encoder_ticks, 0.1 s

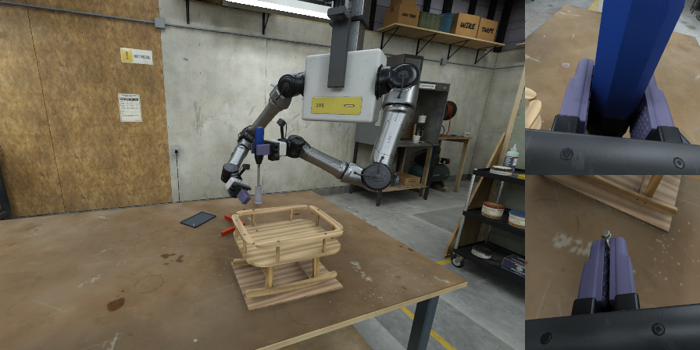R joints -10 45 -22 98 111 -39 65, 371 -251 161, 39 81 -43, 89 -22 39, 2. L joints 19 -1 -74 107 -53 -55 -117, 386 -190 378, 88 -48 -1, -48 -88 0, 32. Torso joints 539. Base. Camera 1154 319 519, -82 -51 -25, -54 84 3
1931,2561,1796,3166,3308,1604,2789,2,2267,2040,1210,3265,1440,1418,714,32,539,0,0,2048

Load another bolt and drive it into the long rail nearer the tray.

1928,2532,1794,3184,3375,1605,2893,5,2268,2040,1211,3266,1441,1418,713,20,539,0,0,2048
